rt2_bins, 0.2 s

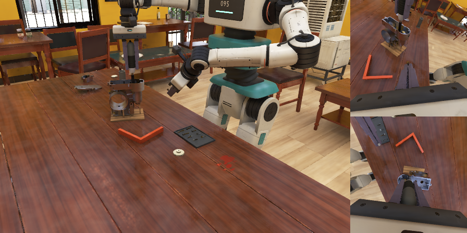R 521 -147 238, -1 -1 -100, 91 -42 0, 30. L 443 35 162, -7 -72 -69, -90 -26 35, 3. Base. Camera 1021 870 553, -52 -73 -44, -82 58 1

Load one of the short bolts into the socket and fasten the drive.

0 128 128 128 128 128 128 254 139 105 145 102 90 109 255 128 128 128
